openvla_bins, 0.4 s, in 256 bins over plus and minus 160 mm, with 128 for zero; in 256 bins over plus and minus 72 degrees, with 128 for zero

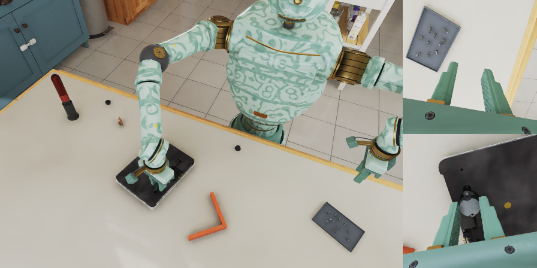R -148 172 945, -7 62 78, -80 -51 33, 26. L 495 125 865, -4 62 78, 49 -67 56, 33. Base. Camera 1671, 4 -63 -78

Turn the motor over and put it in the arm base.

128 132 134 130 127 129 47 128 128 128 128 128 128 77 128 128 128
